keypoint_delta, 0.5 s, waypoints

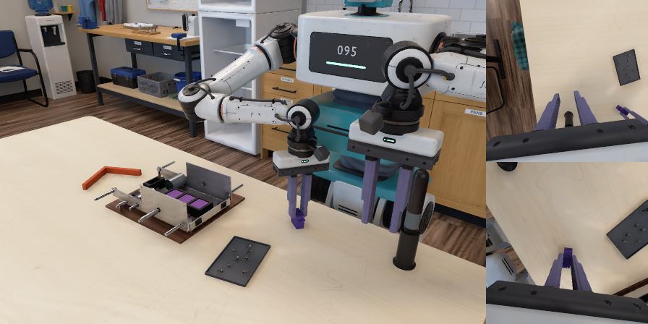R 134 538 861, 0 100 0, -97 0 -25, 19. L 230 371 567, 0 100 0, -80 0 59, 37. Base. Camera 577, 0 42 91, 100 1 0

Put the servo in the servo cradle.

R498485500491501498511501502 B500500500
